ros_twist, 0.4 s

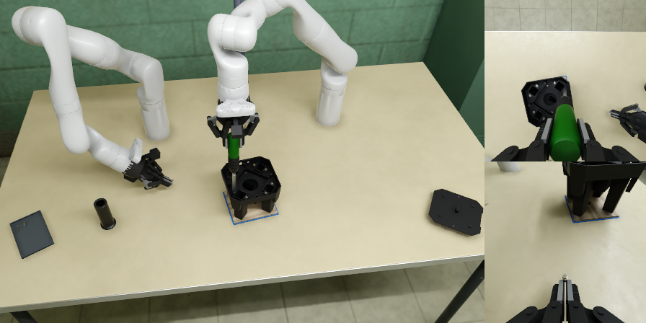R 359 -295 59, 0 71 -71, 100 0 0, 2. L 477 -76 333, 2 -2 -100, 0 -100 2, 31. Camera 1292 -143 1121, -68 7 -73, 12 99 -1

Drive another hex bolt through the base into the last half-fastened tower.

right_twist: {linear: {x: 0.000, y: 0.000, z: 0.000}, angular: {x: 0.00, y: 0.00, z: 0.00}}
right_gripper: {position: 0.000}
left_twist: {linear: {x: 0.005, y: -0.002, z: 0.000}, angular: {x: 0.00, y: 0.00, z: 0.00}}
left_gripper: {position: 0.021}
